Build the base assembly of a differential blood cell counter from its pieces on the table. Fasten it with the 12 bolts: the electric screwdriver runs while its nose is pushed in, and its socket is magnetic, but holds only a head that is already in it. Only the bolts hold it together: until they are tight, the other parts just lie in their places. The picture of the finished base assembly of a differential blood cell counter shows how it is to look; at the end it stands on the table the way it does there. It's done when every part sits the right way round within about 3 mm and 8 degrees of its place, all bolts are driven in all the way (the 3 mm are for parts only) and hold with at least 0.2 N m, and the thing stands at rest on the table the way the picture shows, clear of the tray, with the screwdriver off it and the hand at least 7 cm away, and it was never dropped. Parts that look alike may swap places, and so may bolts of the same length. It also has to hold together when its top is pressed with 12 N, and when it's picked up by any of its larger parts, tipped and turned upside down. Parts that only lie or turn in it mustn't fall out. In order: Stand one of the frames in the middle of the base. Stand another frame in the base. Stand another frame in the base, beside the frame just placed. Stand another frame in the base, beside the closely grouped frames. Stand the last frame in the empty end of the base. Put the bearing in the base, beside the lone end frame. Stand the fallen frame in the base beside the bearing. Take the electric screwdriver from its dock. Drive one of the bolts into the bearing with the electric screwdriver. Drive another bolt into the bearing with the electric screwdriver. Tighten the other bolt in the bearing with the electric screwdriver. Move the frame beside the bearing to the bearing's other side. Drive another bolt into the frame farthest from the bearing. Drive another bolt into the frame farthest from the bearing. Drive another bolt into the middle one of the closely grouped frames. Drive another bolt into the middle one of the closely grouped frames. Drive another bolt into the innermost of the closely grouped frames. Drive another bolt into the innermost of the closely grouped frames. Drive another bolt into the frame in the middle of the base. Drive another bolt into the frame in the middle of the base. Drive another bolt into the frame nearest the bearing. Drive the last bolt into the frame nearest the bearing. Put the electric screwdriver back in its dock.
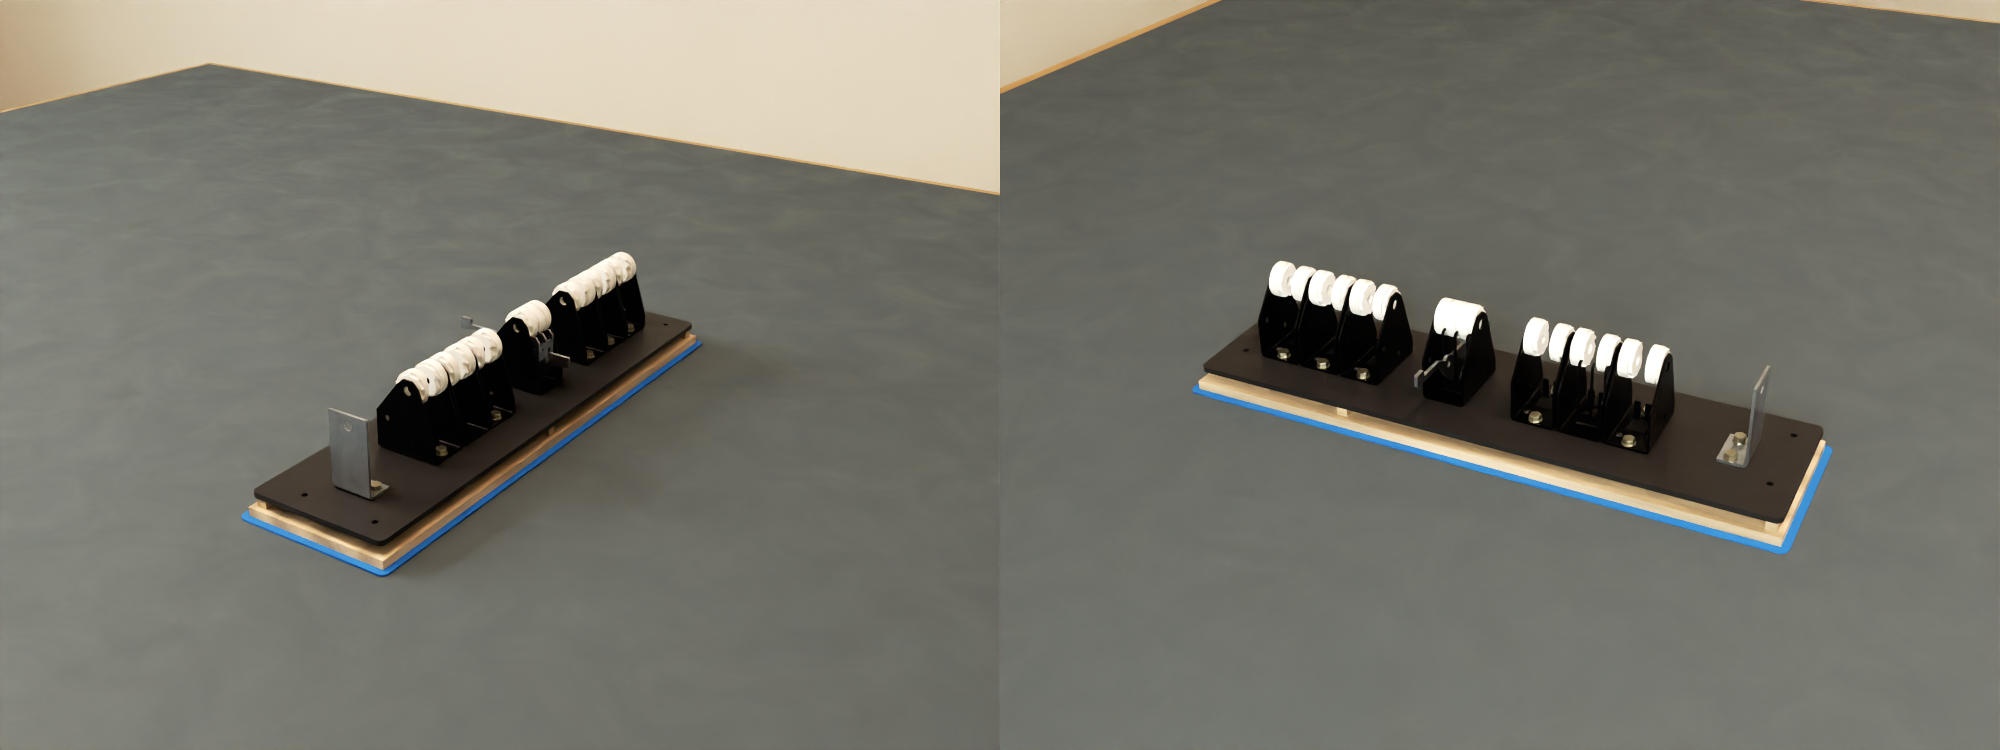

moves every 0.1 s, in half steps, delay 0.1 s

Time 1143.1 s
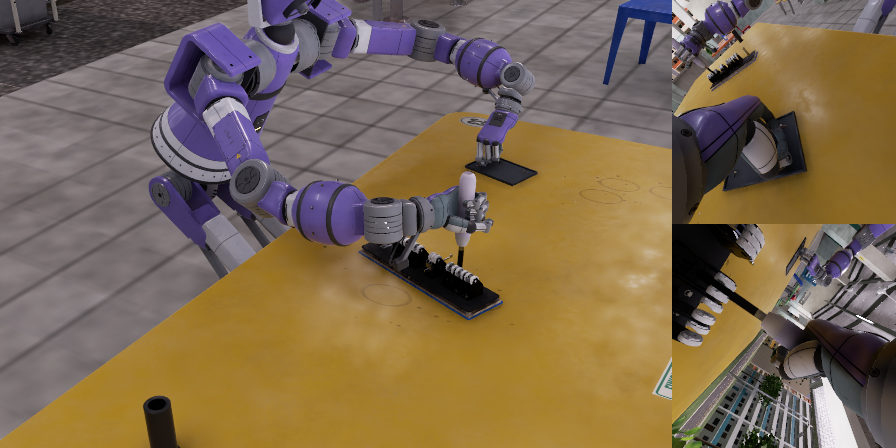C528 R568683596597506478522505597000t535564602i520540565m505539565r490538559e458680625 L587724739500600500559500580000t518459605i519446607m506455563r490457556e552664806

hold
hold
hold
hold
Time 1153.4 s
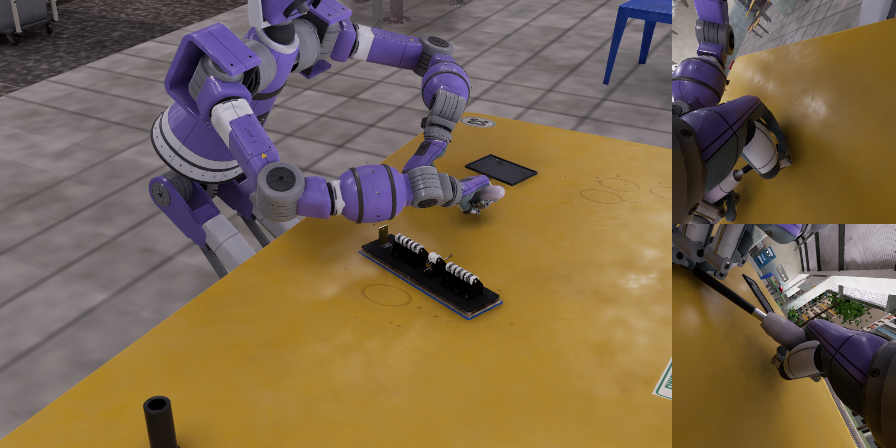C528 R575721669555583509551459575000t535564602i520540565m506539565r490537558e467686633 L544724693518595476579500561000t519459605i519446607m506455563r490457556e556670791

R492500502500500500500
R491500505
R494502508
R494504510
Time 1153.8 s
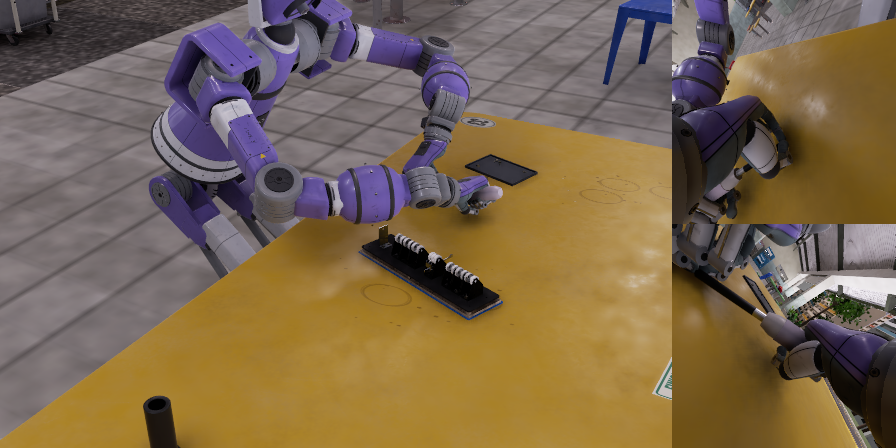C528 R575721669555583509551458575000t535564602i520540565m506539565r490537558e466686632 L544724694518595476579500561000t519459605i519446607m506455563r490457556e556670791

R494504510 L502502499
R494502510
R497502511
Li500502500
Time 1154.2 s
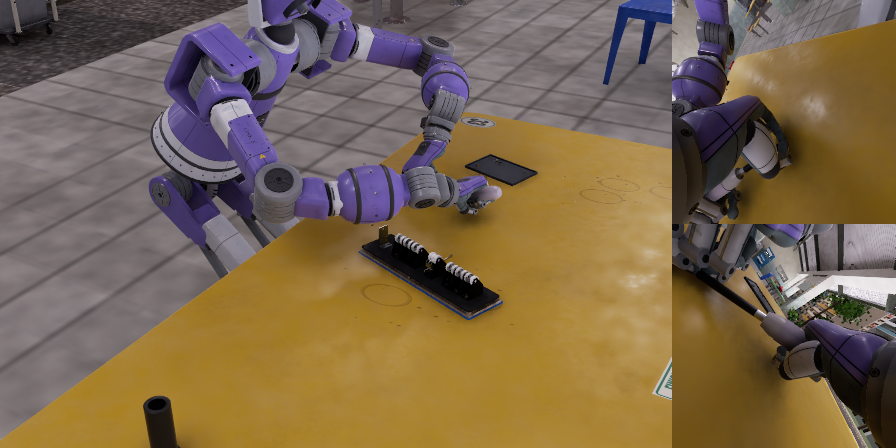C528 R574721670554583510551458575000t535564602i520540565m506539565r490537558e466686632 L543724694518595476579500561000t519459605i519447606m506455563r490457556e556671791

R498504507
R497506503
Rm499508494
R494506502
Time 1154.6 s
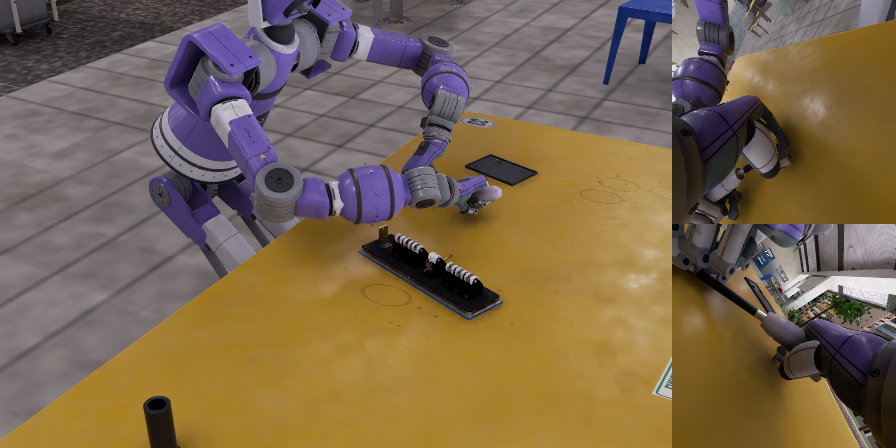C528 R574722670554584510551458575000t535564602i520540565m505539565r490537558e466686632 L543724694518595476579501561000t519459605i519447606m506455563r490457556e556670791

R492504500
R492502502
R493500504m500508494r500507496
R495498505
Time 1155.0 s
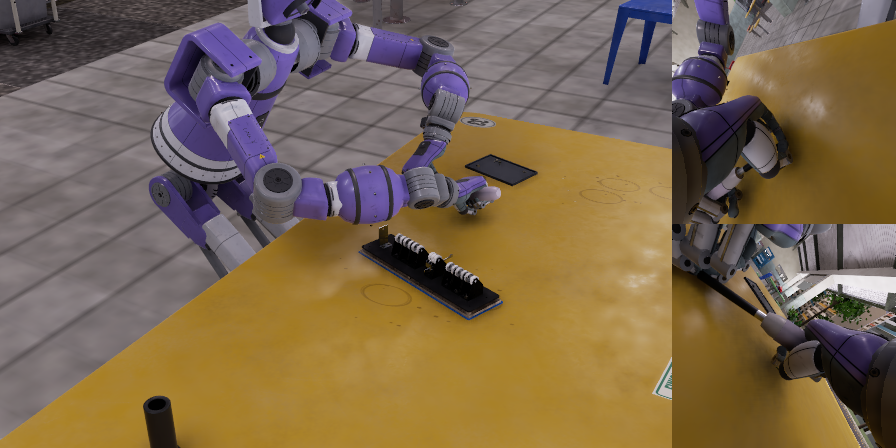C528 R574721670554584510551458575000t535564602i520540565m505539565r490537558e465686632 L543724694518595476579501561000t519458605i519447606m506455563r490457556e556671791

R496498507 Lm500500501r500500501
R498498509
Rm501508494 Lm500500502r500500502
R498502507 Lt499498500
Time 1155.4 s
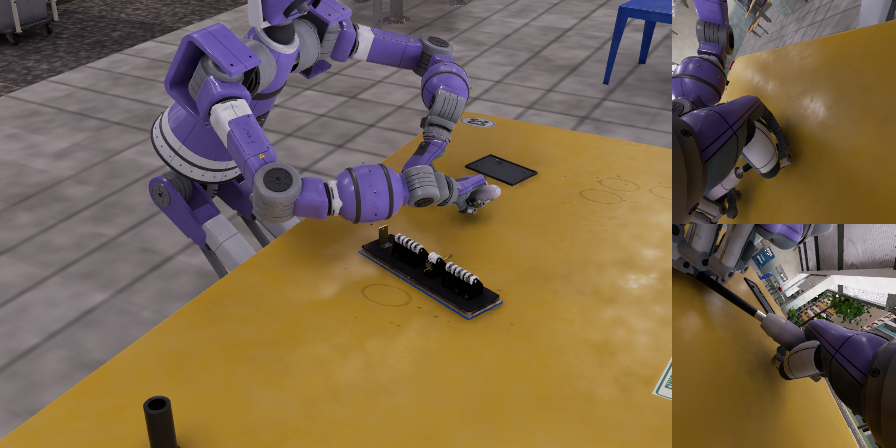C528 R574721670554583509551458575000t535564602i520540565m505539565r490538558e465686632 L543724694518595476579501561000t519458605i519447606m507455564r490457557e556671791

R498504507 Lr500501501
R499504504r499507495 Lt499498499m500500501
R502502499
R503500495
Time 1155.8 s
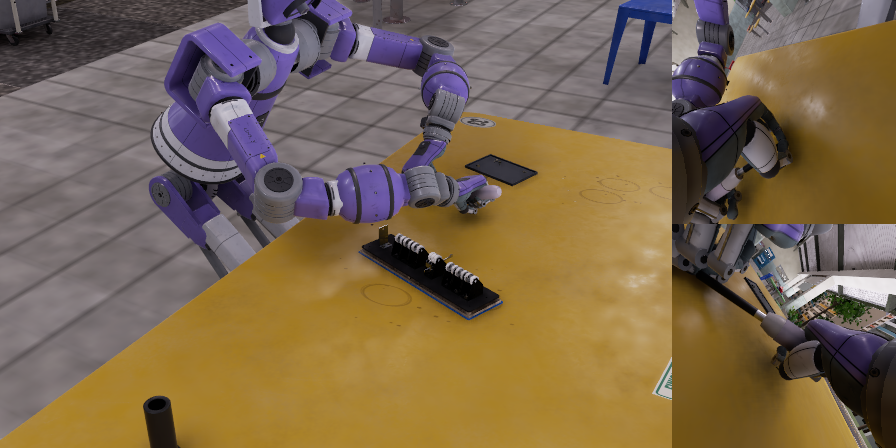C528 R574721670554583510551458575000t535564602i520540565m506539565r490538558e466686632 L543724694518595476579501561000t519458605i519447606m507455565r490458558e556670791

R504496493
R505496495
hold
Lt500497499i501503499
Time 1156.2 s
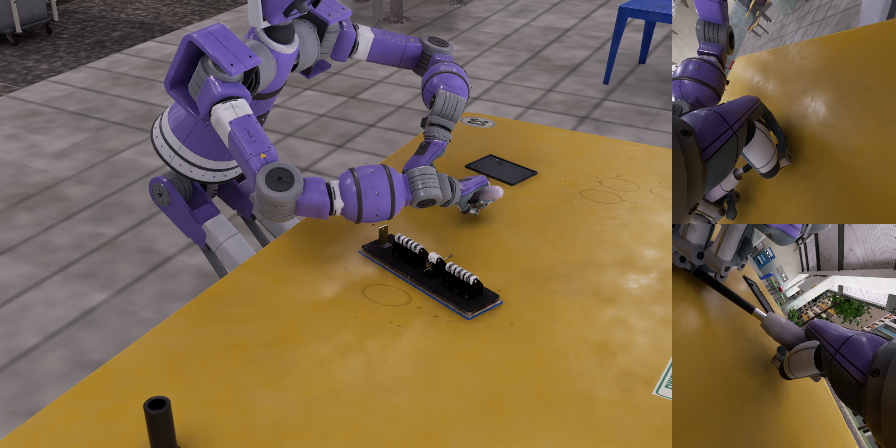C528 R575721669555583509551458575000t535564602i520540565m506539565r490537558e466686632 L544724694518595476579500561000t518458605i519447607m507455565r490458558e556670791

Lm500500499r500499499
Lm500500498
Li500503499r500499499
Rm499508494 Lr500500499
Lr500500499
Lt500499499i500502499
